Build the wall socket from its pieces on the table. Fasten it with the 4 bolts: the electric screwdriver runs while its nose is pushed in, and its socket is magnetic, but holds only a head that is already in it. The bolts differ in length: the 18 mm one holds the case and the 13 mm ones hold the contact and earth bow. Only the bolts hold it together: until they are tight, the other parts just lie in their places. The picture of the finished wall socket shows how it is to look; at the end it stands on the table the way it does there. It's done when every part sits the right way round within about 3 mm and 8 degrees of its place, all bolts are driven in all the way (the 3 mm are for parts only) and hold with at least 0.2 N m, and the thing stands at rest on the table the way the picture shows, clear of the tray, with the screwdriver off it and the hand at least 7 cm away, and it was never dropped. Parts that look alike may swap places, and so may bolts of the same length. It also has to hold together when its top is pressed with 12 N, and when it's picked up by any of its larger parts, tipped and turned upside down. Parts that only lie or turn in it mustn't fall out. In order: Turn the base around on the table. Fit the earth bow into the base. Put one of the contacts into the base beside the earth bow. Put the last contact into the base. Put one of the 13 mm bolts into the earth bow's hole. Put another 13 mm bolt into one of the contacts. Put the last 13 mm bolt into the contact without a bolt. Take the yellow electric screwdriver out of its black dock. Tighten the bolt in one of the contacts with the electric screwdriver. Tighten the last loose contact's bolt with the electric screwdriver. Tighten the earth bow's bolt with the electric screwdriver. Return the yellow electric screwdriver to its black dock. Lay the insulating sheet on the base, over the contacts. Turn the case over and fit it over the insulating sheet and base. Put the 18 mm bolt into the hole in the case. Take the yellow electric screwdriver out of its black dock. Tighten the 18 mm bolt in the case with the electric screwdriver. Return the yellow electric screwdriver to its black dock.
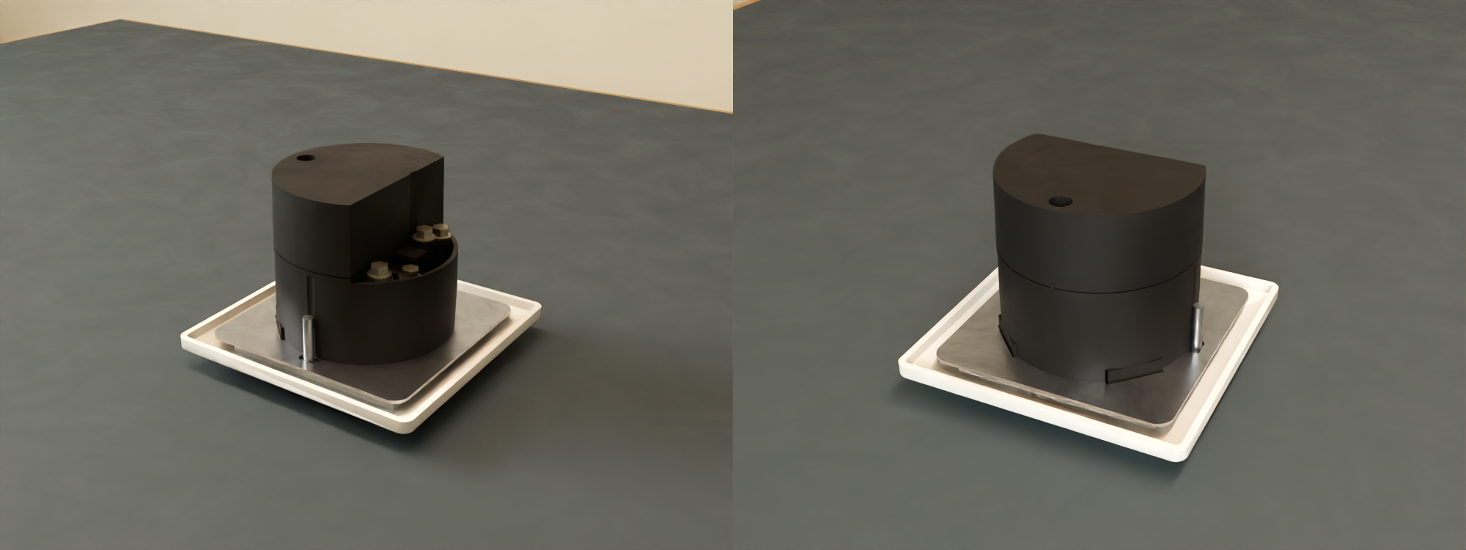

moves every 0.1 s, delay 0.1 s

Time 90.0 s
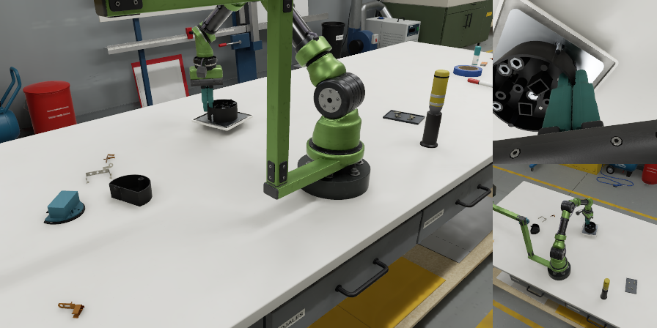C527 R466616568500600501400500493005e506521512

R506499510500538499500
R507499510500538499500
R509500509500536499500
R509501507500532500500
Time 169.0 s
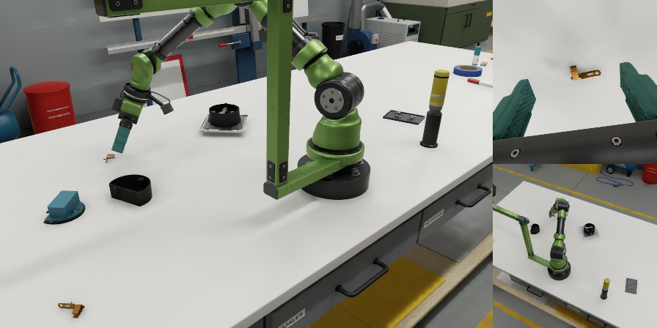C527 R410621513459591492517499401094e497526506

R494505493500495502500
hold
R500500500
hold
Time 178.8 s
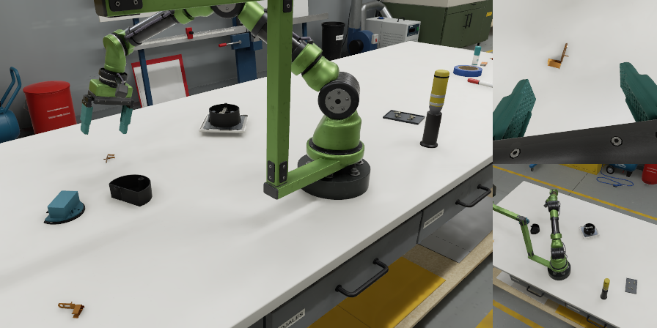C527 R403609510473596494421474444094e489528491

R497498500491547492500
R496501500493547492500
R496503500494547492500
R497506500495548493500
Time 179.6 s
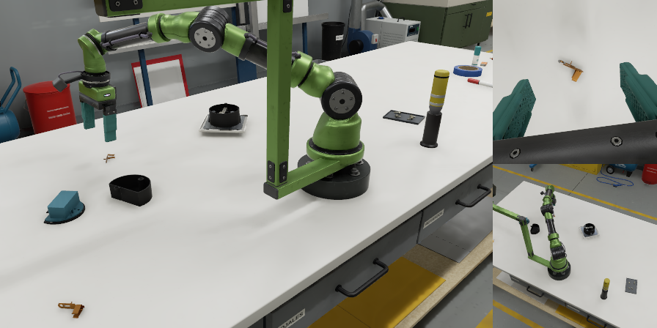C527 R400612510492600500434495575094e478543483

R498517500500533496500
R498514500500522498500
R499510501500513499500
hold
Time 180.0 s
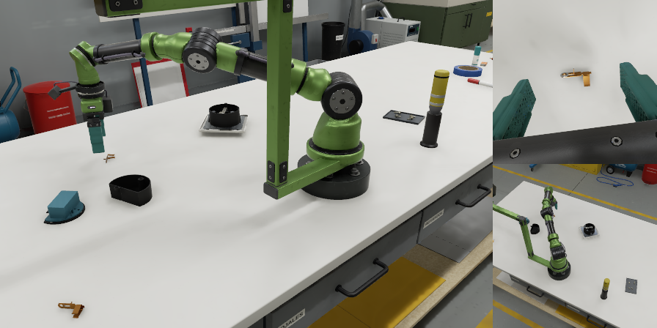C527 R399619510498600502477498597094e474553483

hold
R499500500
R499500500500500500500
R500500500
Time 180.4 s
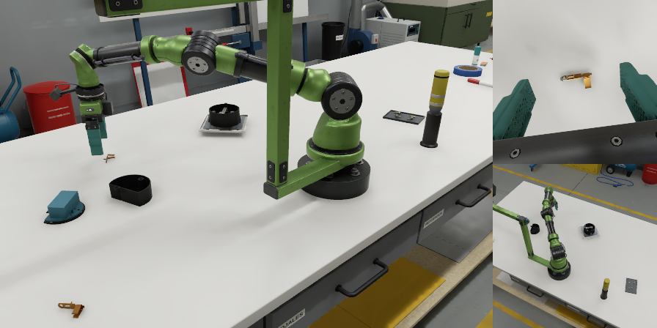C527 R399620510499600502482498598094e473554484

hold
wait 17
R500500500500500500460
R500503500
R501507500500500499500
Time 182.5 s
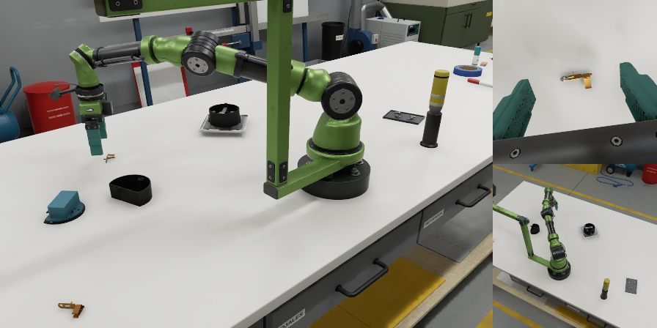C527 R399620510499600502482498598094e473555484

R501513500499500497500
R501518500499501496500
R501519500
R501516500500500499500
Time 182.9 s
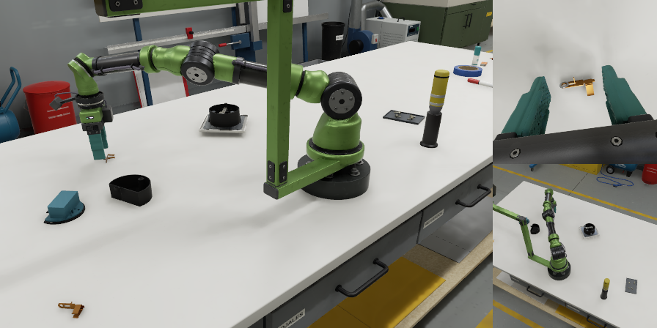C527 R399626510503600501483500599054e472560486

R500511500
R500506500
R500502500
hold
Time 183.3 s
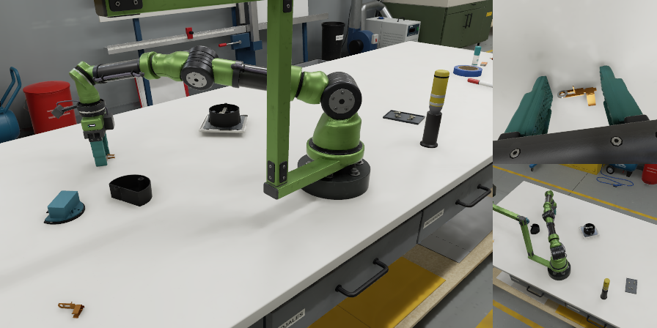C527 R399630510503600501483500598054e472563486

hold
hold
R500500500
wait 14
R500500500500500500497
hold
hold
hold
R500500500500500500497
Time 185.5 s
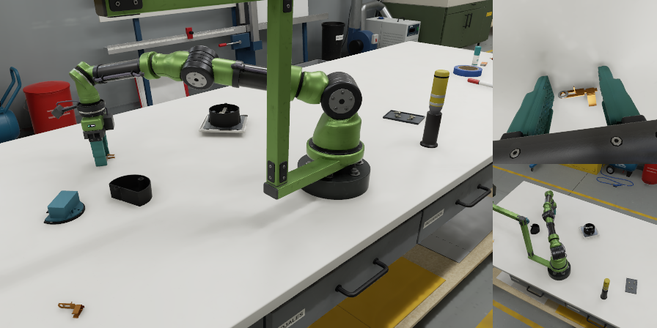C527 R399630510503600501483500598051e472563486

hold
R500500500500500499497
hold
R500500500500500500497
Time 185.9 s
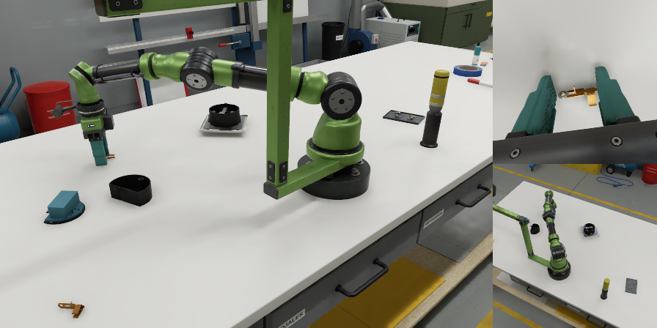C527 R399630510504600501483500598045e471564486

hold
R500500500500500500497
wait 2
R500497500500500501500
R500493500500500502500
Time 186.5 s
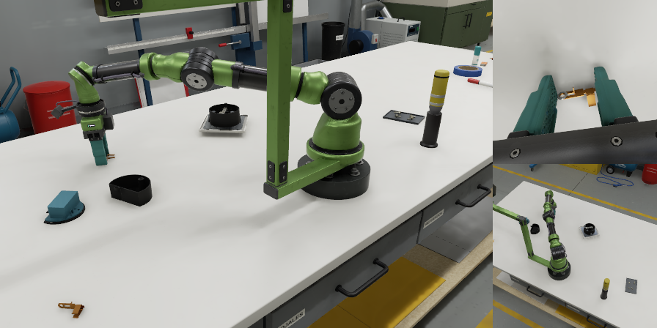C527 R399630510504600501483500598042e471564486

R499488499500500503500
R499487499501500503500
R499489500501500502500
R500493500500500502500
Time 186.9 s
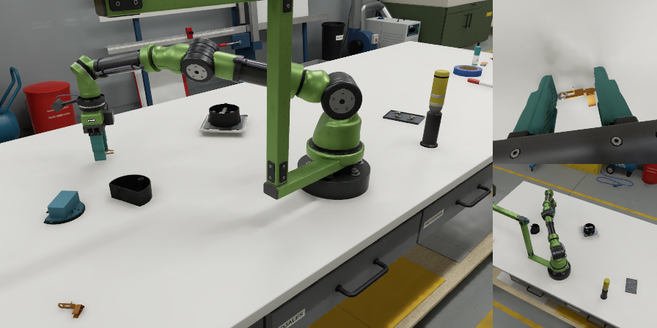C527 R399626510500600501483499598042e472558484

R500497500500500501500
hold
hold
hold
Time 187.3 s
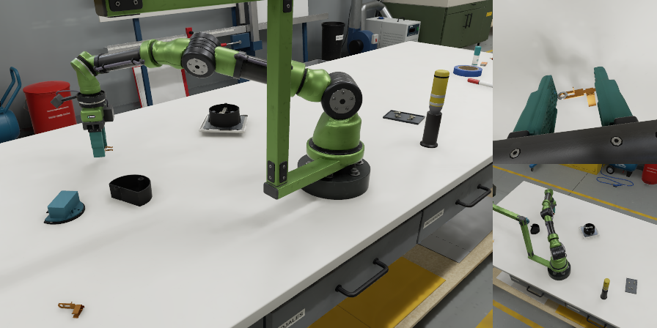C527 R399624510498600501483498598042e473555483

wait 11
R500499501
R502495502498500500500
R504490504496500500500
R508483507491499500500
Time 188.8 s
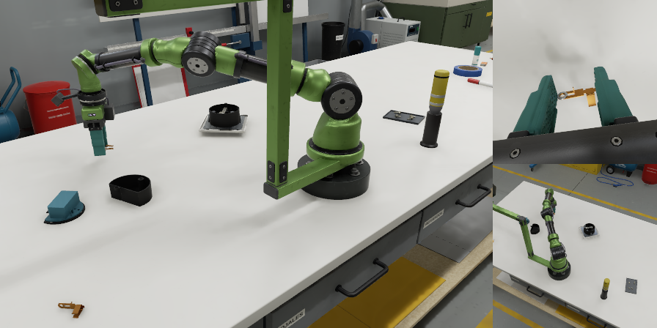C527 R400623510498600500483500598042e473555484

R513476510486498501500
R518470516480498503500
R522468519476498506500
R526469522475499510500
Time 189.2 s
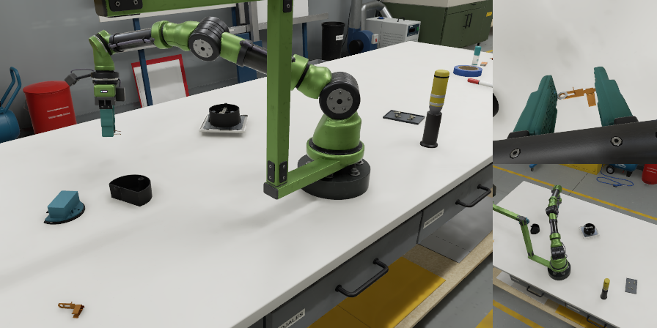C527 R406612516496597476480523595042e477548492

R528472522475500513500
R529476523476502517500
R529478524478504520500e530477528
R529480524481507524500
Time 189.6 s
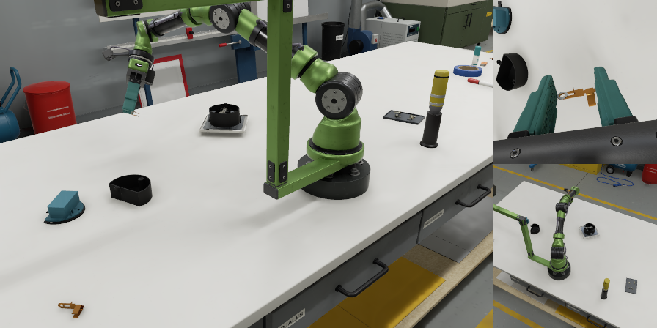C527 R418600526475579444472550582042e488537507

R530482525484510526500
R531485525488513528500
R531487525492515528500
R530490524497517526500
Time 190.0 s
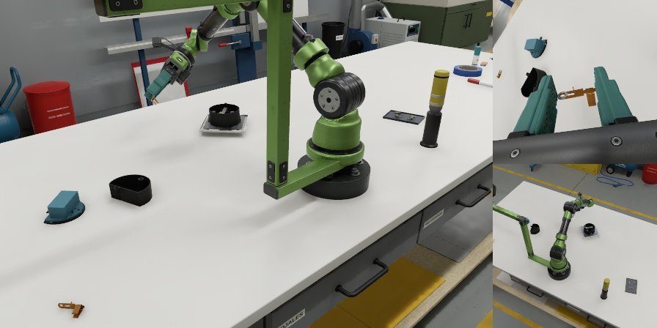C527 R431593537439547437464554576042e503527517

R529493522500520524500
R530496522503522521500
R530498522506523519500
R529501520508524516500
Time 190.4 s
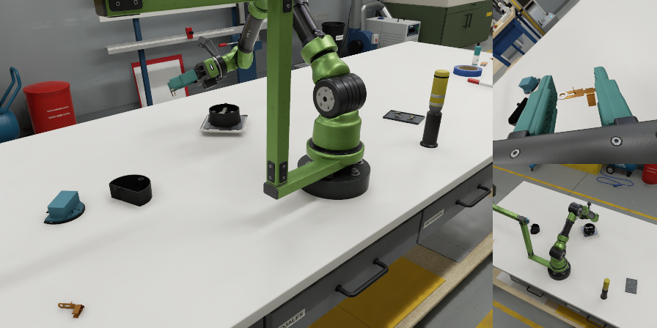C527 R444590547410521461472541587042e517520521

R528503519509525512500
R529506519511527508500e509494497
R529509520513528505500
R529514520513528501500
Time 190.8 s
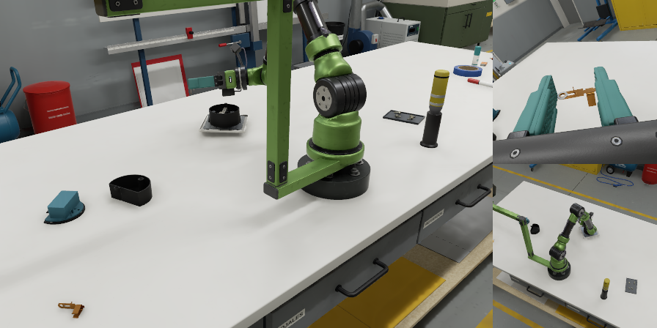C527 R457591555400508502504524597042e524517521

R529517519512527497500
R526520517511524495500
R521521514509520494500
R514517509506514495500
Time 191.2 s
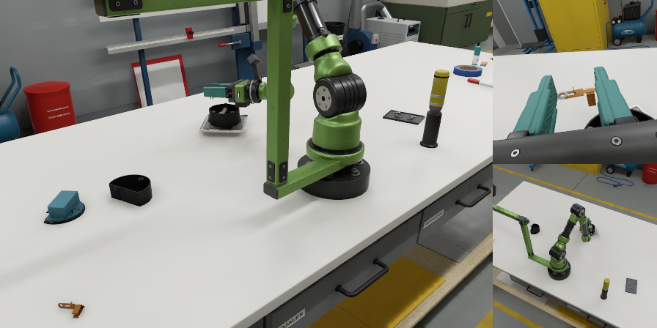C527 R469599563409508540541506591042e524518522

R508512505504508497500
R504506503
R501502501500501499500
R500500500
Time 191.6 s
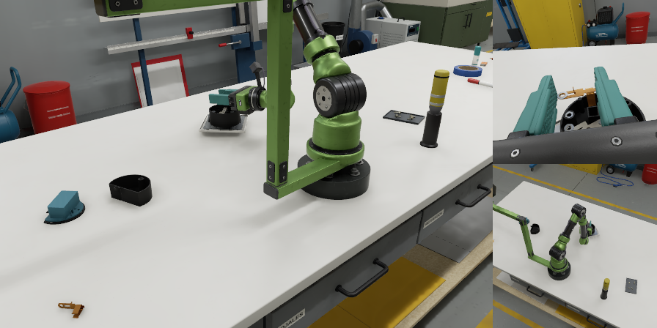C527 R473604565414510550550500586042e521521525

hold
hold
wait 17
R500502501499501501500
R500505501
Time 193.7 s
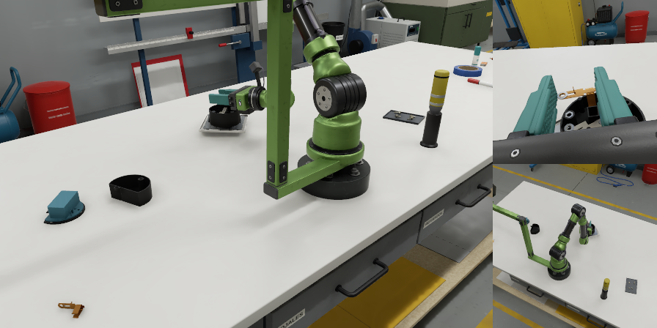C527 R472604565414510550551500586042e521521524

R500506501498502501500
R499505500
hold
R500501500
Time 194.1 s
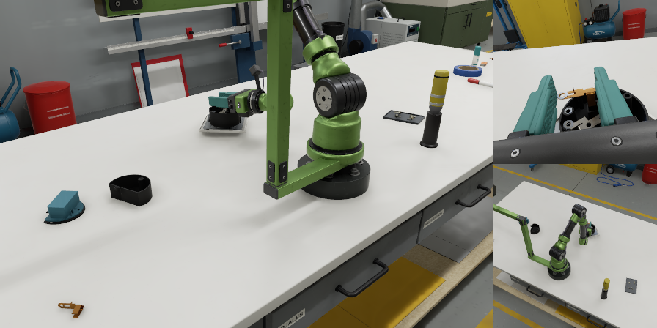C527 R472606565415510552552503585042e520523526

hold
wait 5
R500501500
R500503500
R500504500
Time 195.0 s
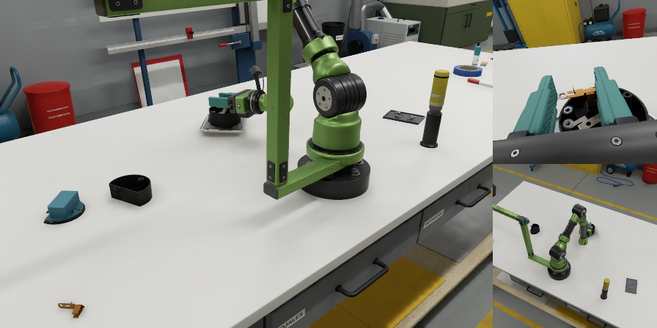C527 R472606565415510552552503585042e520523526

R500505500
R500505500
R500505500
R500505500
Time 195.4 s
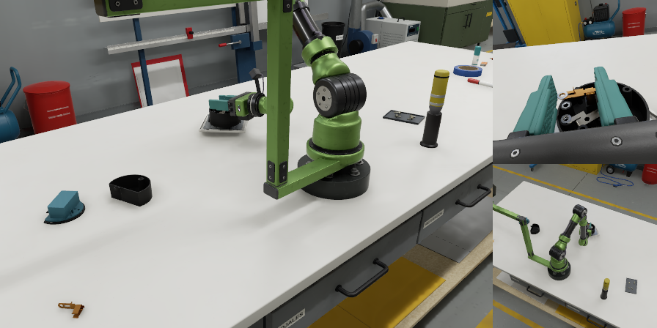C527 R472608565415510552552503585042e519525528

R500505500
R499505500
R499504500
hold
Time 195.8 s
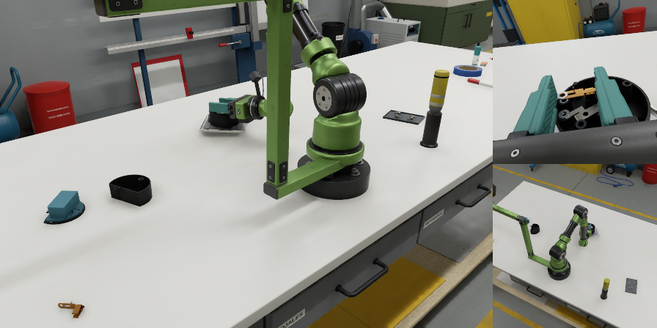C527 R472611565415510552552503585042e518527529

hold
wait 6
R500501500499500501505
hold
R500501499500500500500
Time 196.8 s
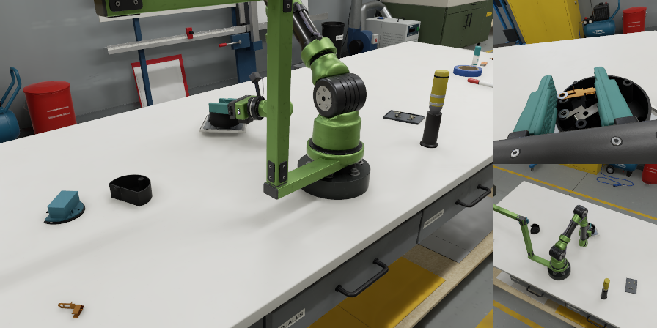C527 R472611565415510552552503585042e518528529

hold
R501500500
R501499500
R501497500
R500493500
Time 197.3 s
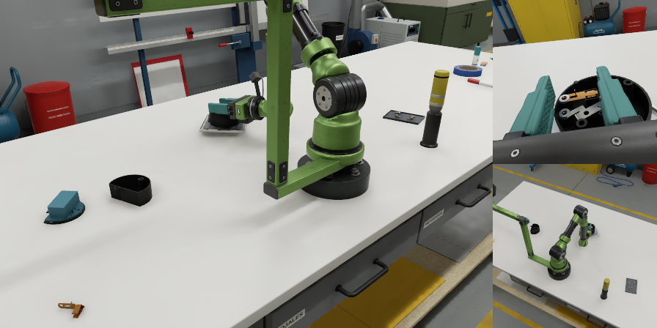C527 R472611565415511552552503585047e518527529

R500490501500501500523
R500487500
R500486500
R500488500
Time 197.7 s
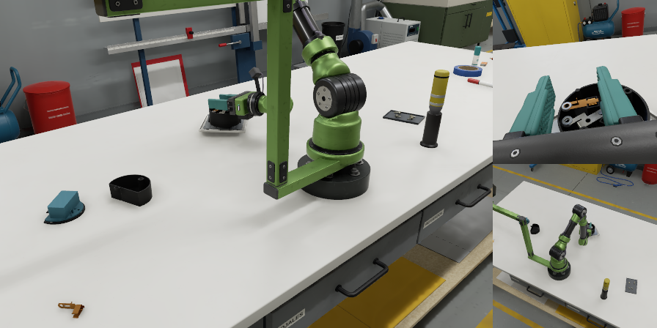C527 R472607565416511552553503585048e520524526

R500492500
hold
hold
hold
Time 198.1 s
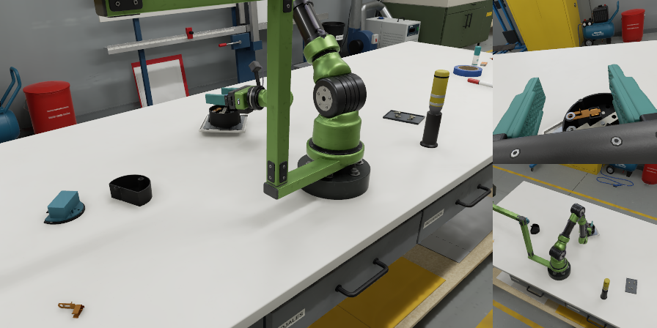C527 R472603565416510552553503585070e521520523

hold
hold
hold
hold
R500499500
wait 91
R499499497499498501500
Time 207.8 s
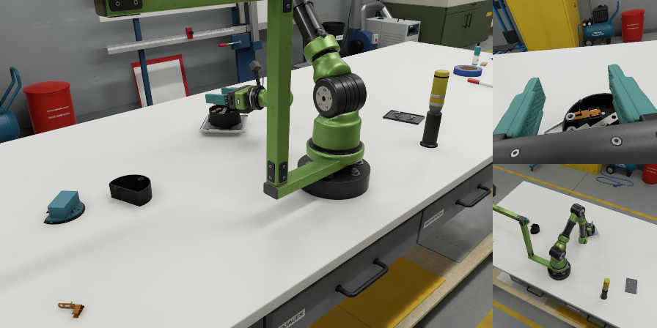C527 R472603565416510553553503585070e521520523

R497497493498495501524
R492494485496489501500
R486490475494482502500
R483489466493477502500
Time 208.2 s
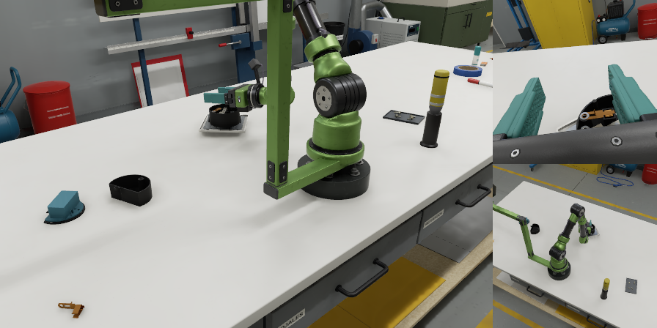C527 R470601560410511542542508590072e523519522

R481490460492473501500
R480492456491471500500
R480493454491471499500
R480495453492471498500
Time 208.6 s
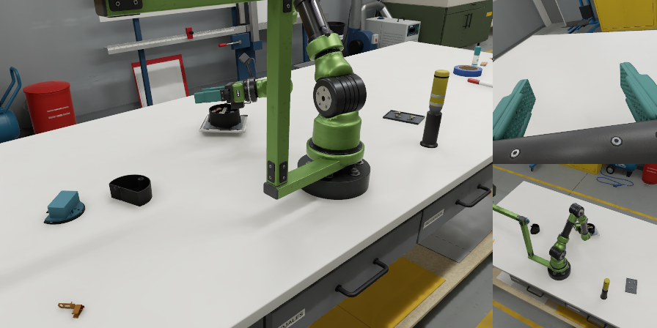C527 R461597543401513501504520598094e525516519

R480497452494471497500
R480498451495472495500
R481499451496473494500
R482499451497473494500
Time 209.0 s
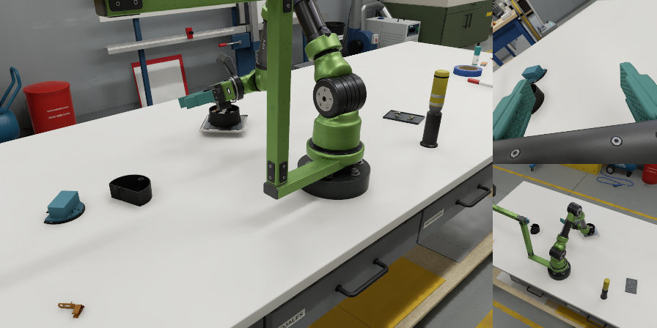C527 R453595521410517459465530589094e522515517

R483500451498474494500
R484501453500476493500
R486501454501477493500
R487501454503479493500
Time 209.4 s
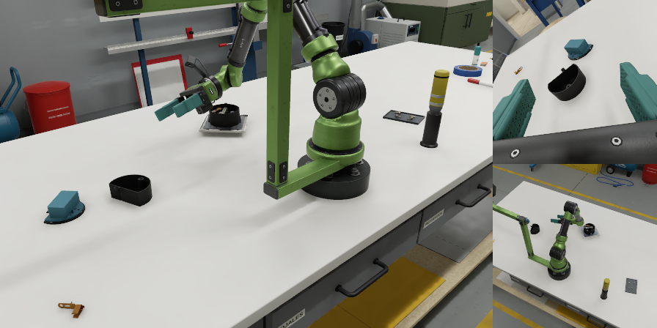C527 R445596500434524429438536569094e515516513

R486502453504480494500
R486503453505480494500
R487504452506481495500
R488504452507483496500
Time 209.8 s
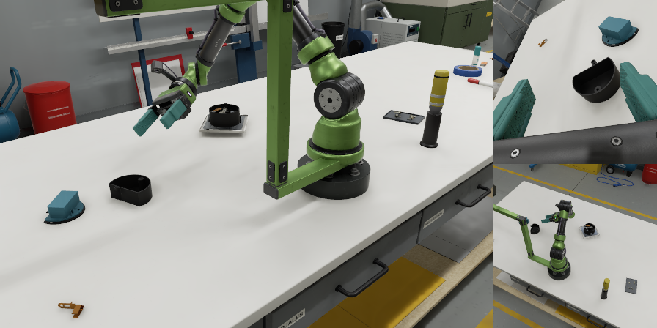C527 R440597480462534414423539550094e507517507

R489504452508484496500
R490505452509484497500
R490506451509485498500
R491507451509487499500
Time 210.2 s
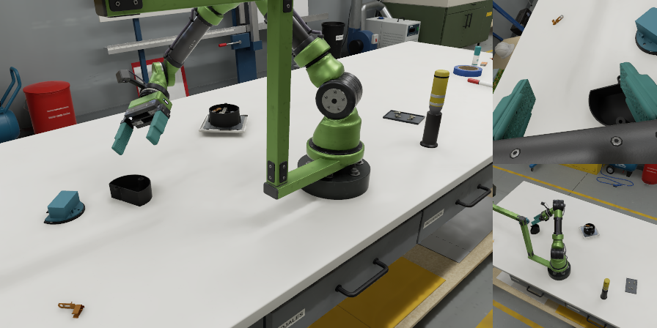C527 R435599458486547413414538534094e500519498

R492507452510488500500
R493507453510489501500
R493508453510490502500
R493509452509491504500
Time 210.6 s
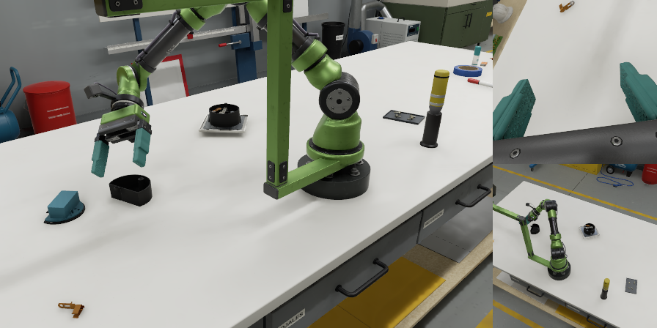C527 R432602437501559419409534523094e494521486

R493509452509491505500
R495510451509492505500
R496510450508493506500e494508475
R496512451507494507500e492510483
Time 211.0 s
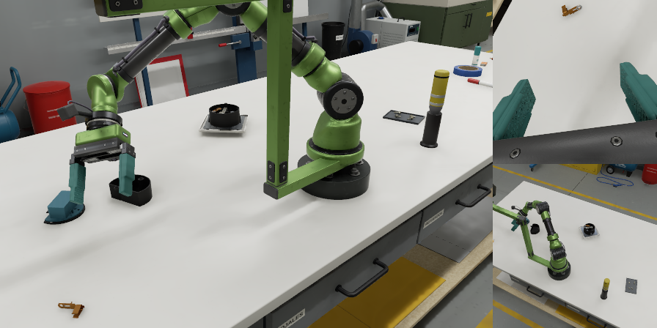C527 R429607416507570429404525515094e490525473

R496512451506495508500e491513487
R497513452506496509500e491514487
R498515454505497509500e491515486
R499516458503497508500e491516487
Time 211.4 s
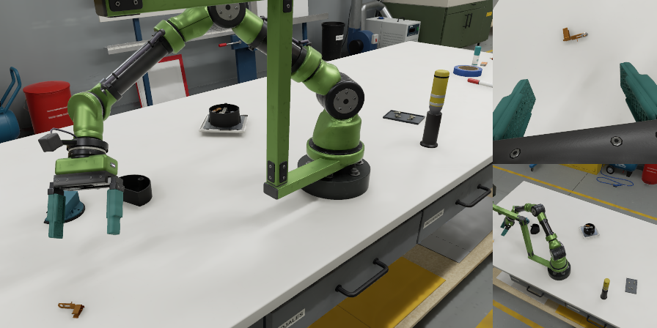C527 R428612394503577436401512509094e486530466

R500515462502498508500e492517487
R499513471501499506500
R500509482501499504500e496510493
R500505491
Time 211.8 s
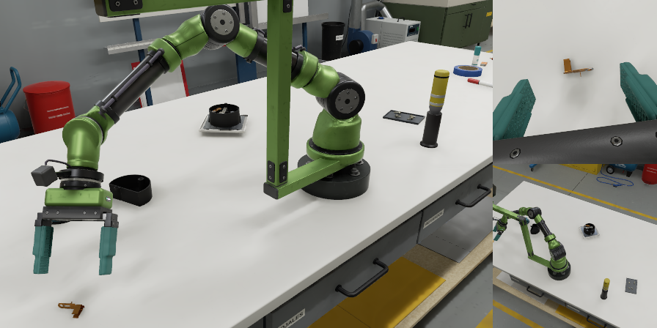C527 R428618380498579438400502506094e483537460

R500502497500500501500
hold
hold
hold
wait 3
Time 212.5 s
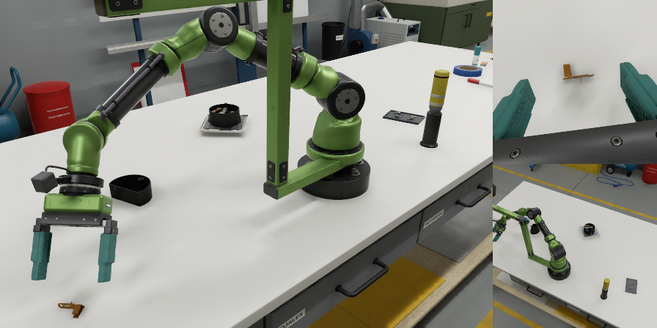C527 R428619378497579439400500506094e482538459

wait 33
R500500500500500500465
R499502499
R499506497
R499511494500501500500e494510500
R498516491
R498516491e493515498
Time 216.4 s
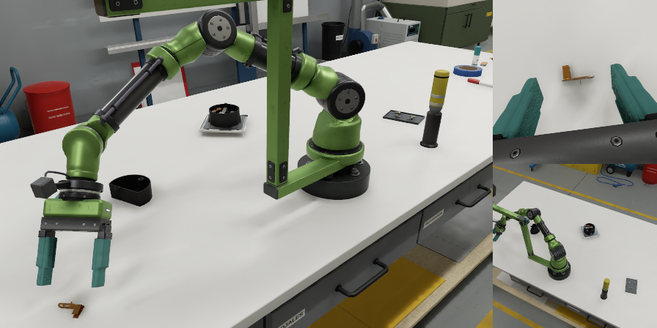C527 R427622377497579439400501506068e481541459

R499514491500501500500
R498509494
R500505496e497507501
R500502498
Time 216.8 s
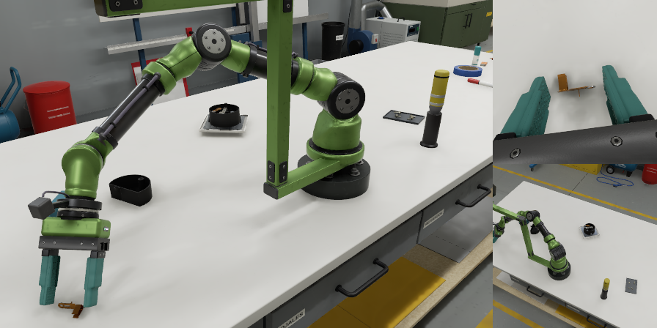C527 R427628373496579439400501508059e479546457

hold
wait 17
R500500500500500500497
hold
hold
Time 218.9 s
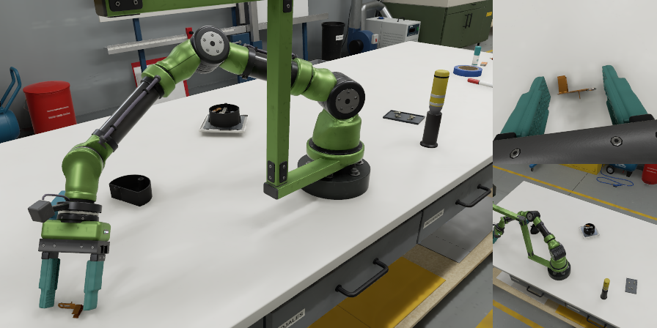C527 R427628373496579439400500508059e478547458

R500500500500500500497
hold
R500500500500500500497
hold
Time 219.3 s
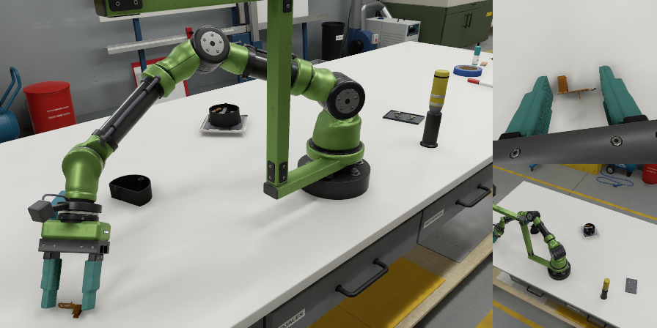C527 R427628373496579439400500508050e478547458

R500500500500500500497
hold
R500500500500500500497
hold
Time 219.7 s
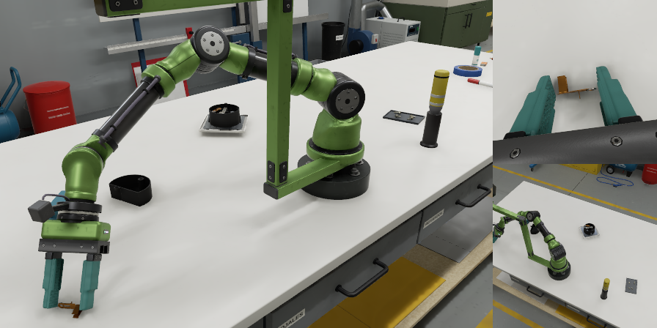C527 R427628373496579439400500508044e478547458

R500500500500500500497
hold
R500500500500500500497
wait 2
R500499501
R500497503
R500495504
R501494505e499497510
